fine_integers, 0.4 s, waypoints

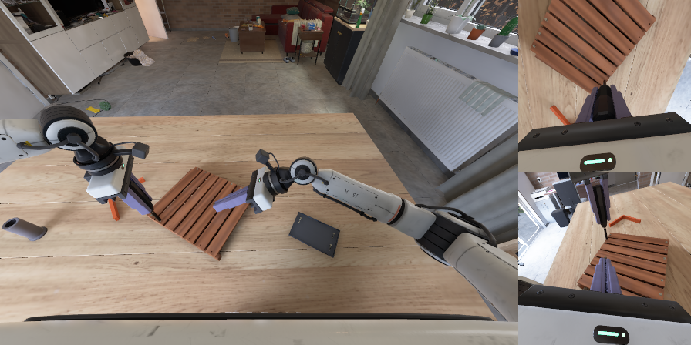R 394 114 133, -8 85 -51, 95 -10 -31, 2. L 394 324 141, -1 0 -100, -95 -31 1, 29. Base. Head 0 50. Camera 146 -1 578, 64 0 -77, 0 -100 0
39426,11430,13341,-17367,-13201,-6546,178,39350,32373,14146,25430,-18374,-99,2920,0,0,0,-10,8732

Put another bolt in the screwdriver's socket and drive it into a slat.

41810,17222,8764,-14399,-14728,-10032,29,39346,32411,13577,25461,-18398,-60,0,1,0,0,-14,8736
